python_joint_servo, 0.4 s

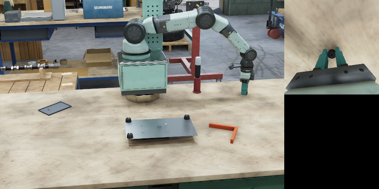R joints -79 73 12 64 -16 45 32, 55 574 19, -1 -1 -100, -88 48 0, 27. Camera 2013 -197 838, -92 9 -38, 10 99 -2
arm.servo_j([-1.373, 1.281, 0.207, 1.115, -0.279, 0.784, 0.560])
arm.gripper.move(0.027)

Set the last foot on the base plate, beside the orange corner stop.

arm.servo_j([-1.301, 1.148, 0.229, 1.269, -0.286, 0.788, 0.483])
arm.gripper.move(0.023)
